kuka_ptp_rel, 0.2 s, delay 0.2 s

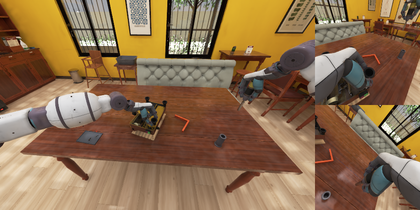R joints 77 71 -32 105 66 -83 18, 707 -495 344, -6 -11 -99, 99 8 -7, 22, tips 21 31 152, 33 74 153, 8 73 154. L joints 99 50 -86 108 89 -38 30, 675 26 175, -29 -46 -84, -84 54 -1, 13, tips 22 -33 153, 24 -77 155, 9 -55 79. Torso joints 453. Base. Head 0 38. Camera 216 0 662, 79 0 -62, 0 -100 0

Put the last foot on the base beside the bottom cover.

R: PTP_REL {A1 0.02, A2 0.00, A3 0.00, A4 0.07, A5 -0.01, A6 -0.04, A7 0.05}
R: GRIP(7.5)
L: PTP_REL {A1 -0.66, A2 0.07, A3 -0.02, A4 -0.24, A5 -0.09, A6 0.40, A7 -0.58}
L: GRIP(0.0)
